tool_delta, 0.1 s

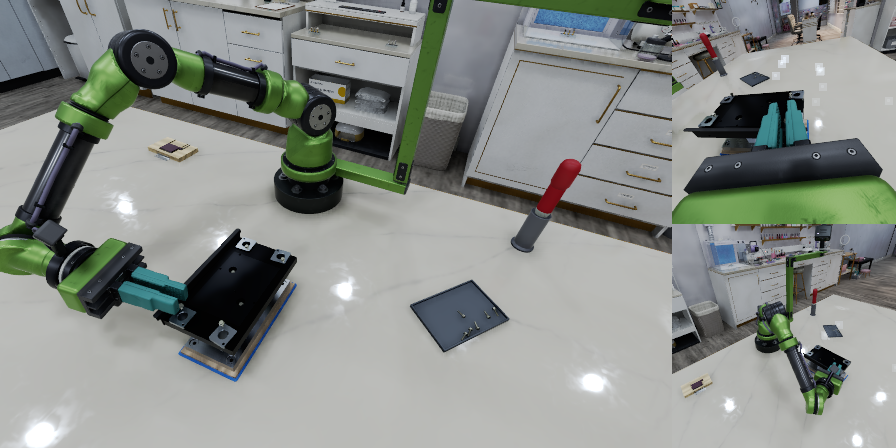R -200 388 268, 97 16 -21, -21 -1 -98, 12. Camera 500, 4 67 74, 100 -6 0

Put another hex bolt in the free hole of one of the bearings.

R504500497
